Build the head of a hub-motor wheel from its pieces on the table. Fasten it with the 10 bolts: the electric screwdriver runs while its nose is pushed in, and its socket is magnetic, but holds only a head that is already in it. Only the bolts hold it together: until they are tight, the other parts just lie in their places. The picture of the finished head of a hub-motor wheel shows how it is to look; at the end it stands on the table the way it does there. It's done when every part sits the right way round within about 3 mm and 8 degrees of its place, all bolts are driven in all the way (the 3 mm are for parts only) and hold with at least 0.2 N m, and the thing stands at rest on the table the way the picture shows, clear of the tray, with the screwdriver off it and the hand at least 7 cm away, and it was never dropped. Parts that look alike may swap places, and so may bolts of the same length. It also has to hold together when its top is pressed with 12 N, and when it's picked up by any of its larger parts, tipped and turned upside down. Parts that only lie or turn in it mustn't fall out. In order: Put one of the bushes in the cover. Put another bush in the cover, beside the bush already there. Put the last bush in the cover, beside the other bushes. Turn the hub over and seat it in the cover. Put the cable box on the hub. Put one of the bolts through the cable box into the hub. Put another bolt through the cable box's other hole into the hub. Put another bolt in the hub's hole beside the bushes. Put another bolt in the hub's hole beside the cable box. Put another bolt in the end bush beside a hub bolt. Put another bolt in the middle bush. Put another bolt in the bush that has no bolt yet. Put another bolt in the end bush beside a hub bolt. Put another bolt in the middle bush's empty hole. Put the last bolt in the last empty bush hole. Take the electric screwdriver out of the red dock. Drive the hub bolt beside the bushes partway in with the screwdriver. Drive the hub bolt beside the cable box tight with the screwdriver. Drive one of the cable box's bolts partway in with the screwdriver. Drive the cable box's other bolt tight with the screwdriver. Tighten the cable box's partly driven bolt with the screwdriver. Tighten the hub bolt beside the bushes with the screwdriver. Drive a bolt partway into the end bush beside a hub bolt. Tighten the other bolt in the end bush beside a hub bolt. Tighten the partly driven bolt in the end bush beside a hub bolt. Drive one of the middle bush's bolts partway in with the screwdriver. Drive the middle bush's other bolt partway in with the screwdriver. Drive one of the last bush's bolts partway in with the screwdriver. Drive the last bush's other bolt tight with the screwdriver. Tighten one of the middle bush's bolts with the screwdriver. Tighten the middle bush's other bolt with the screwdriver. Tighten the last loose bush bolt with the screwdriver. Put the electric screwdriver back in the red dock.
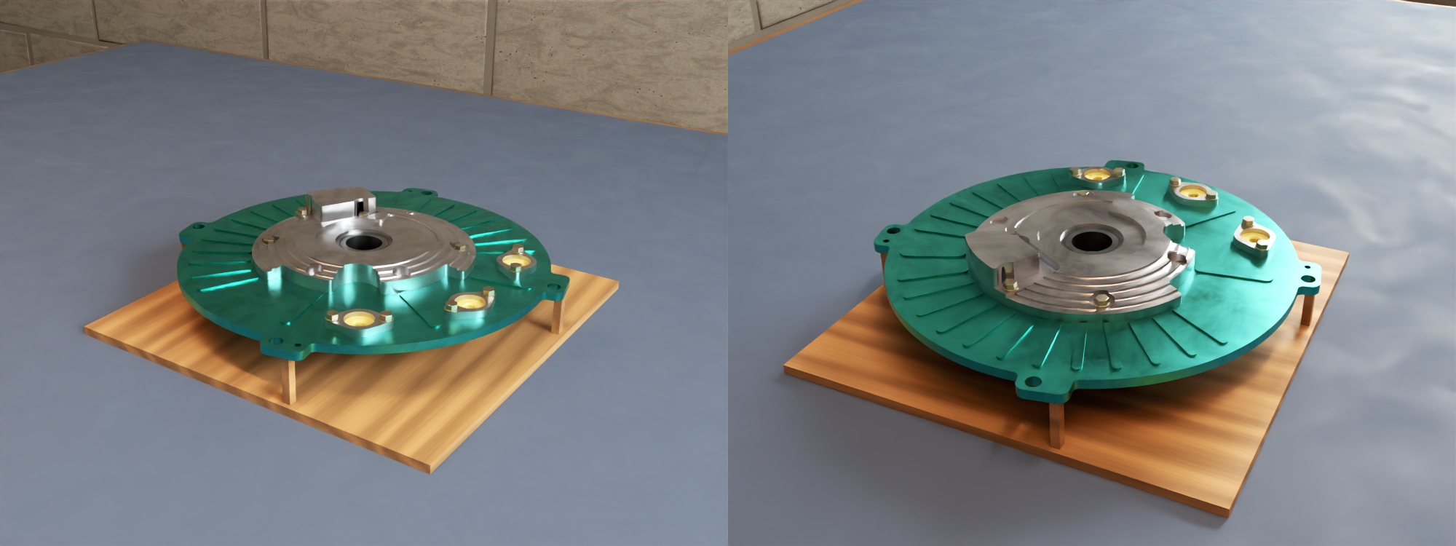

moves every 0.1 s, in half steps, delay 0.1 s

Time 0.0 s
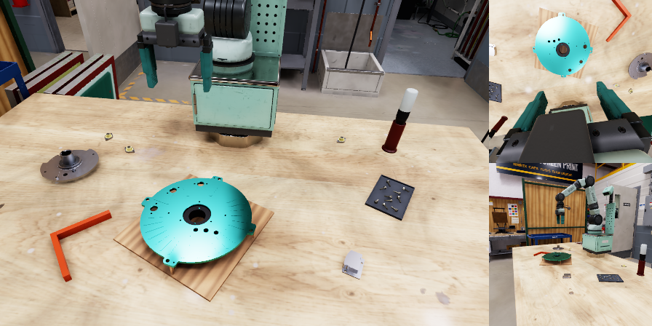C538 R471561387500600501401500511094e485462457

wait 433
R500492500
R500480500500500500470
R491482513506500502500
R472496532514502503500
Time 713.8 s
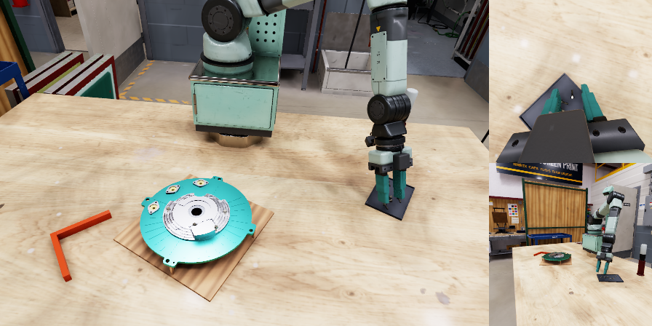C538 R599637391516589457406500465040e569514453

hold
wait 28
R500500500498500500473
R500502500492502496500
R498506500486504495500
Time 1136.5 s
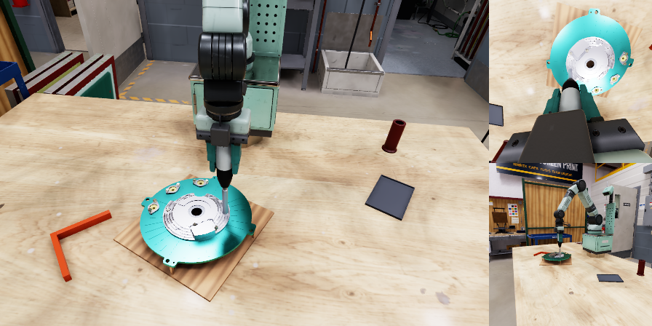C538 R493600373500600500401500513035e491478425

hold
hold
hold
hold
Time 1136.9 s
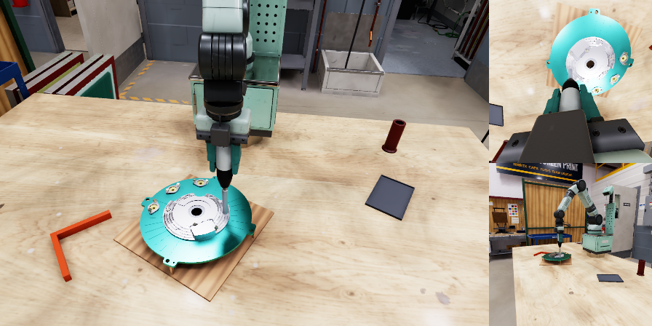C538 R493600373501600500401500513035e491478425

R500506500
hold
R500508500
hold
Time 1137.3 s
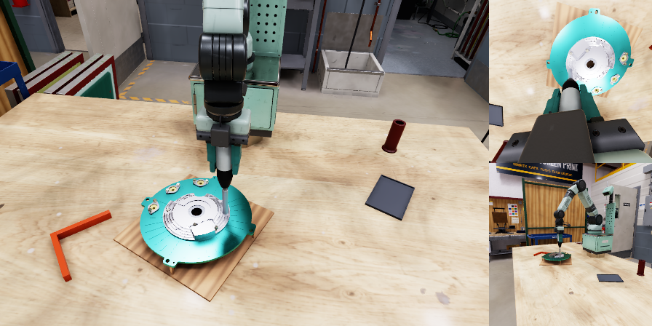C538 R493600373500600501401500513035e491478425

R500508502
R500508502
hold
R500508500
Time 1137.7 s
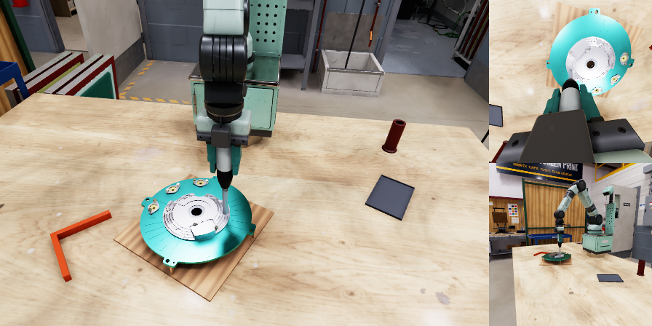C538 R493600373500600501401500513035e492478425

R500510500
hold
hold
hold
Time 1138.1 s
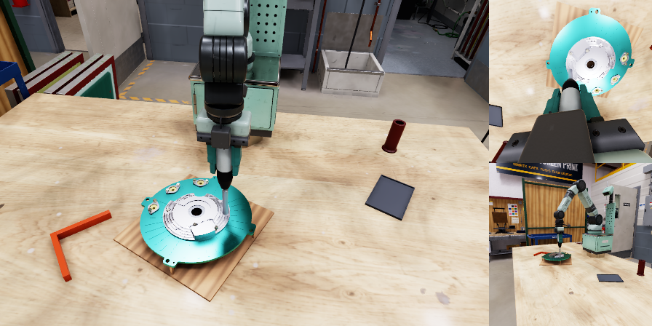C538 R493601373500600501401500513035e492478424

hold
R500508502
R498510502
hold
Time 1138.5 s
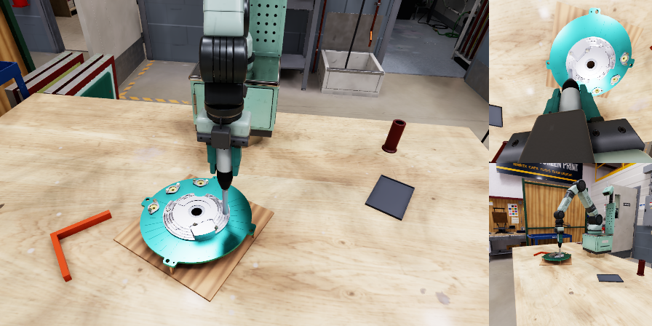C538 R493601373500600501401500513035e492478424

hold
hold
hold
hold
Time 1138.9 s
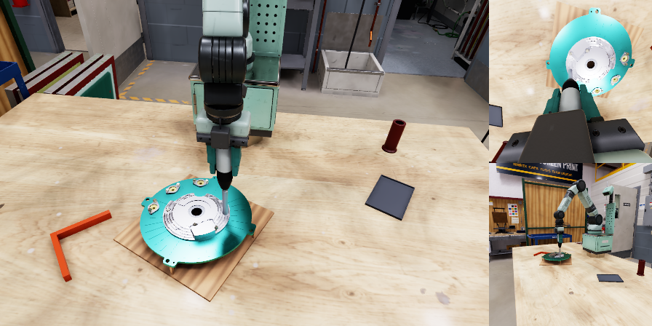C538 R493601373500600501401500513035e491478424

hold
hold
R500510502
hold
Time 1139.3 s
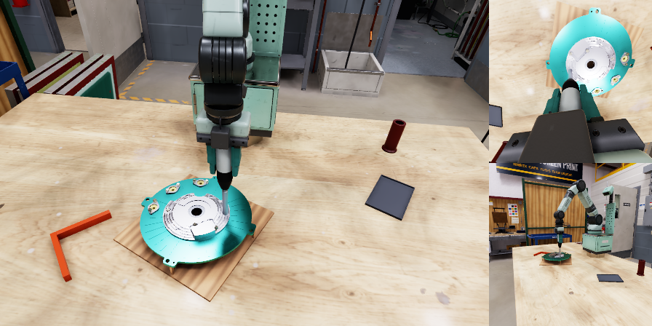C538 R493601373500600501401500512035e491478424

hold
R500508500
hold
hold
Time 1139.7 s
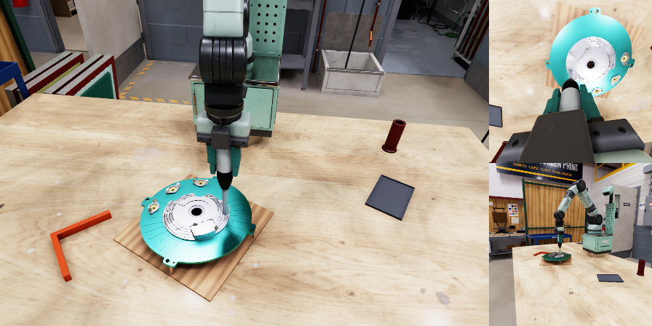C538 R493601373500600501401500513035e492479424

hold
hold
hold
hold
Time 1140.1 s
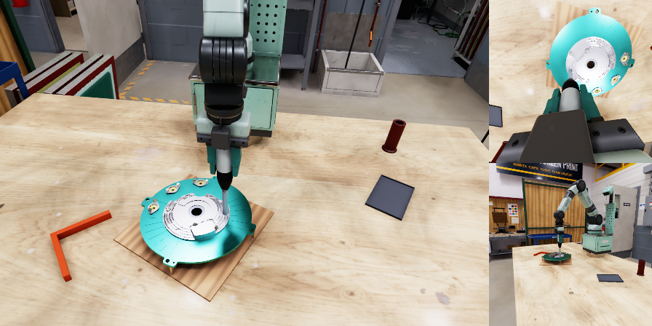C538 R493601373500600501401500513035e492479424

hold
hold
hold
hold
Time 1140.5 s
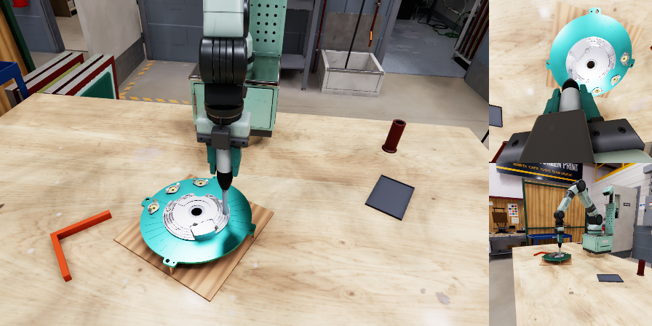C538 R493601373500600501401500513035e492479424

hold
hold
hold
hold
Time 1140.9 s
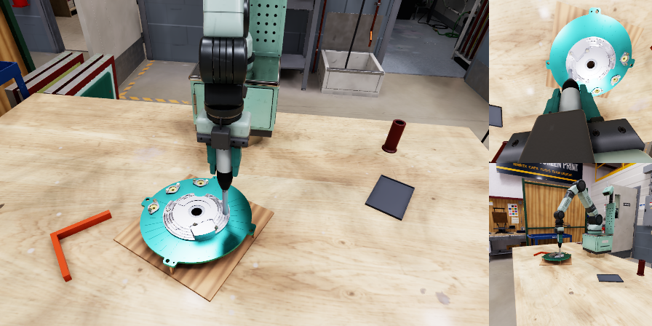C538 R493601373500600501401500513035e492479424

hold
hold
hold
hold
hold
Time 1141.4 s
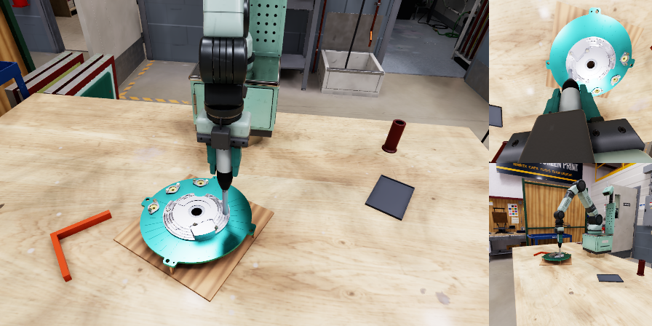C538 R493601373500600501401500513035e492479424

hold
hold
hold
hold
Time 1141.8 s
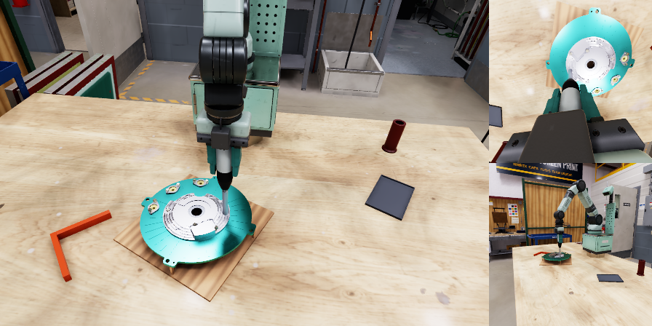C538 R493601373500600501401500513035e492479424

hold
hold
hold
hold
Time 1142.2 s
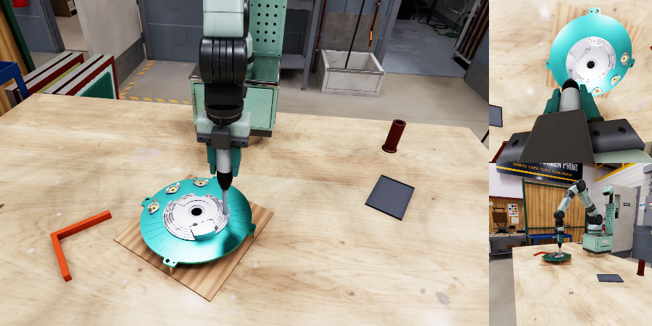C538 R493601373500600501401500513035e492479424

hold
hold
hold
hold
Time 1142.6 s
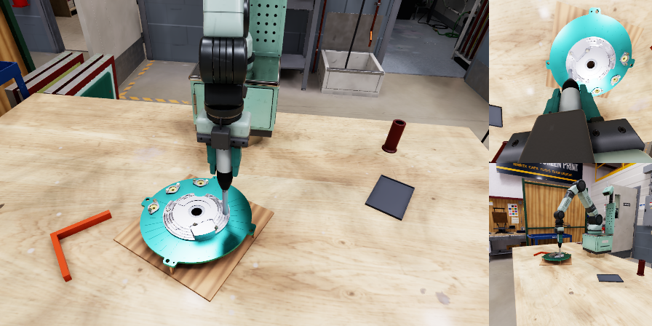C538 R493601373500600501401500513035e492479424

hold
hold
hold
hold
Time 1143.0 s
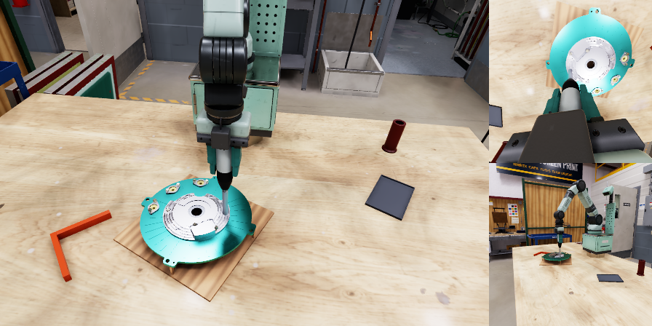C538 R493601373500600501401500513035e492479424

hold
hold
hold
hold
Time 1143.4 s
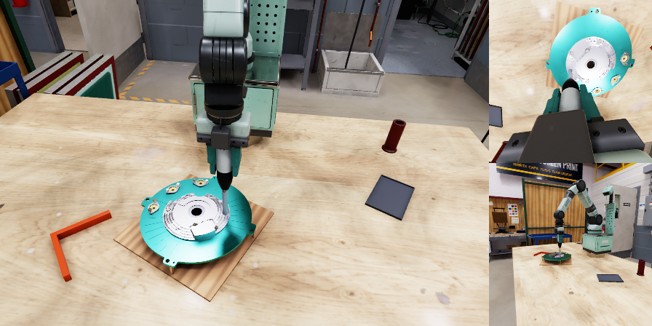C538 R493601373500600501401500513035e492479424

hold
hold
hold
hold
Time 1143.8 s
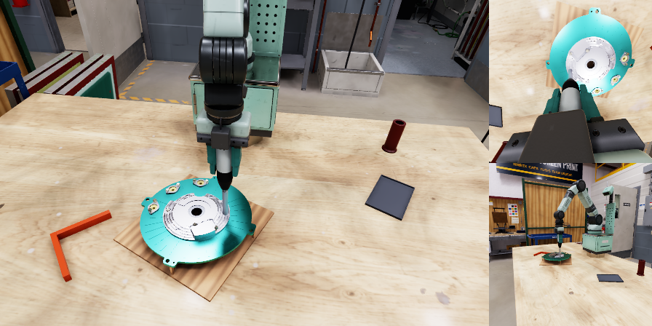C538 R493601373500600501401500513035e492479424

hold
hold
hold
hold
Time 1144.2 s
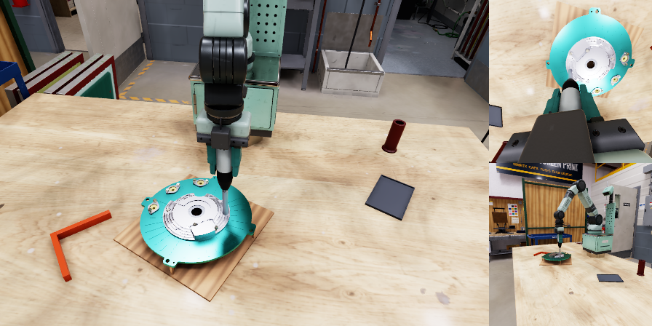C538 R493601373500600501401500513035e492479424

hold
hold
hold
hold
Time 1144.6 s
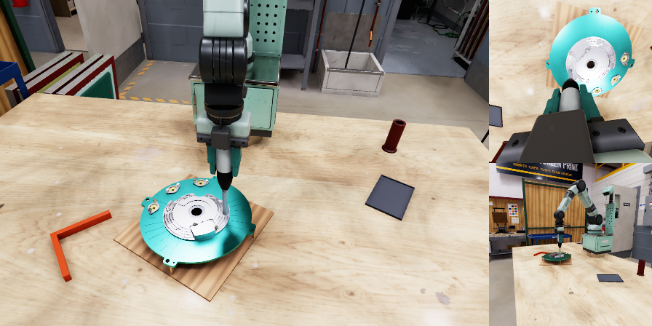C538 R493601373500600501401500513035e492479424

hold
hold
hold
hold
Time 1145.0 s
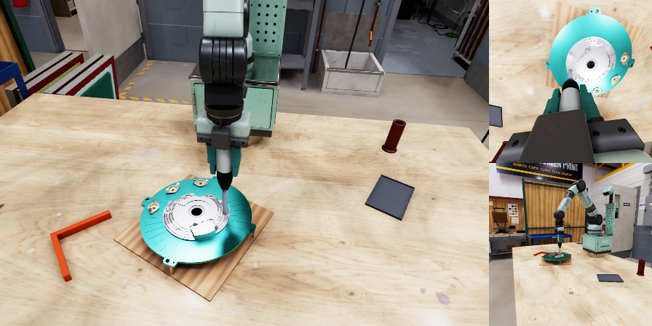C538 R493601373500600501401500513035e492479424

hold
hold
hold
hold
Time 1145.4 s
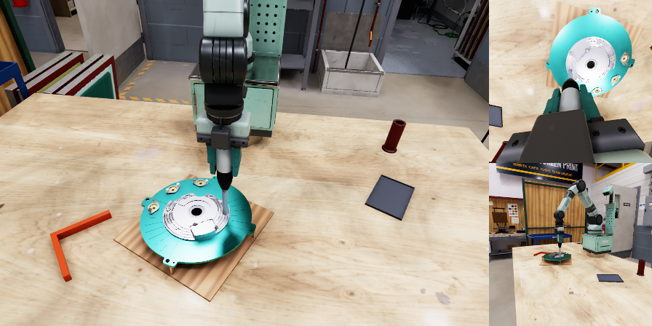C538 R493601373500600501401500513035e492479424

hold
hold
hold
hold
hold
